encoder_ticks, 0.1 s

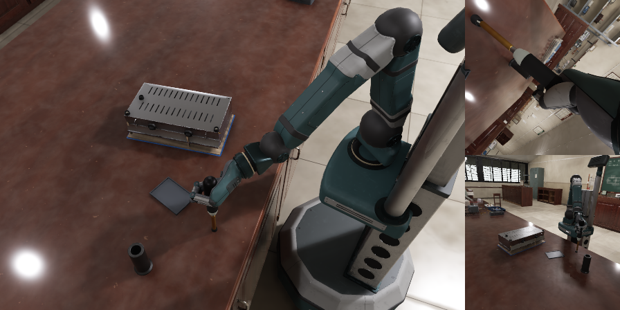R joints -59 7 128 -31 -91, 388 477 184, 92 35 -19, -38 91 -16, 0, tips 36 65 102, 20 36 72, 6 36 70. Torso joints 428. Base. Camera 13 847 944, 34 -53 -78, -84 -53 -1
1379,2130,3506,1695,1018,0,36,65,102,20,36,72,6,36,70,428,0,0,2048

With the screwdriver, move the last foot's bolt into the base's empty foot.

1378,2126,3510,1694,1016,0,33,75,96,22,43,53,6,45,52,428,0,0,2048
